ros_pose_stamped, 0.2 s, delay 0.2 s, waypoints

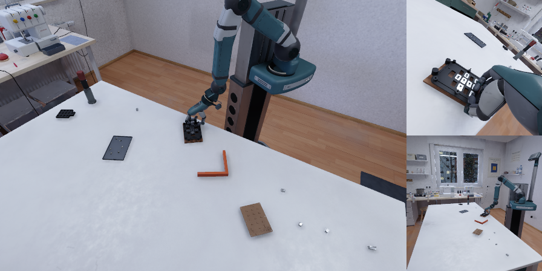R -36 -435 13, 16 -8 -98, -48 -88 0, 7, tips 18 31 107, 18 62 108, 6 43 72. Base. Camera 675 -864 780, -58 39 -71, 54 84 2
pose: {position: {x: -0.0365, y: -0.4352, z: 0.0128}, orientation: {x: 0.965, y: -0.248, z: 0.086, w: 0.021}}
gripper: {position: 0.0069}
thumb: {thumb_x: 0.0178, thumb_y: 0.0305, thumb_z: 0.1067}
index: {index_x: 0.0180, index_y: 0.0616, index_z: 0.1080}
middle: {middle_x: 0.0063, middle_y: 0.0432, middle_z: 0.0715}
base: {forward: 0.0000, left: 0.0000, turn_left: 0.000}

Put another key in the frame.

pose: {position: {x: -0.0365, y: -0.4353, z: 0.0147}, orientation: {x: 0.963, y: -0.253, z: 0.088, w: 0.023}}
gripper: {position: 0.0000}
thumb: {thumb_x: 0.0179, thumb_y: 0.0353, thumb_z: 0.1068}
index: {index_x: 0.0183, index_y: 0.0562, index_z: 0.1076}
middle: {middle_x: 0.0062, middle_y: 0.0432, middle_z: 0.0745}
base: {forward: 0.0000, left: 0.0000, turn_left: -0.001}
